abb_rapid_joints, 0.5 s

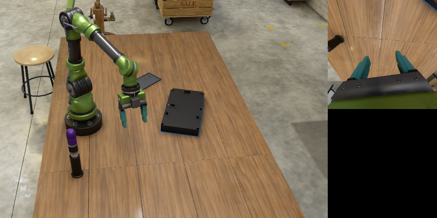R joints 56 -4 8 118 -23 66 10, 217 -260 972, 6 -18 -98, 96 29 0, 72. Camera 143 -1389 1902, 13 78 -61, 99 -14 3
MoveAbsJ [55.5,-4.1,8.0,118.1,-22.8,65.8,10.4], vmax, fine, tool0;
g_MoveTo 72.3;

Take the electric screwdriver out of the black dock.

MoveAbsJ [59.2,-2.4,5.6,116.2,-31.1,69.1,39.3], vmax, fine, tool0;
